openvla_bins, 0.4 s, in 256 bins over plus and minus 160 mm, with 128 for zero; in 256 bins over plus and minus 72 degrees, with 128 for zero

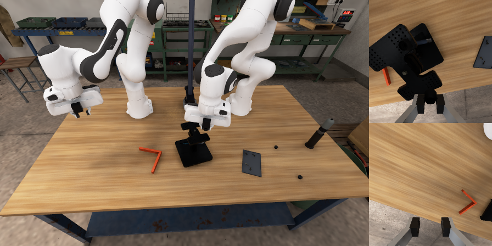R -456 -42 745, -2 73 69, 88 -31 36, 32. L 100 19 771, -1 73 69, 98 15 -13, 17. Camera 770, 1 -72 -69

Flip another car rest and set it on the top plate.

128 128 128 128 128 128 102 128 142 141 128 128 128 42
